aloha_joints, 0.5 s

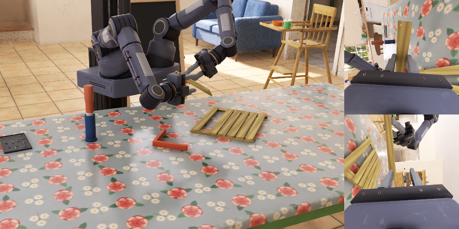R joints 22 62 -11 58 67 107 -41, 567 -228 978, 0 100 0, -1 0 100, 46. L joints 0 55 21 88 26 57 -25, 435 -86 945, -36 -77 -52, 23 47 -85, 31. Torso joints 510. Base. Camera 1514 -1470 1446, -60 72 -36, 76 65 2
[0.008, 0.955, 0.364, 1.540, 0.454, 0.987, -0.436, 0.28, 0.388, 1.080, -0.194, 1.009, 1.161, 1.859, -0.707, 0.41, 0.510, 0.000, 0.000, 0.000]

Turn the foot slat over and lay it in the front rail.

[-0.245, 1.031, 0.125, 1.273, -0.044, 1.183, -0.472, 0.19, 0.388, 1.079, -0.194, 1.010, 1.161, 1.859, -0.708, 0.41, 0.510, 0.000, 0.000, 0.000]
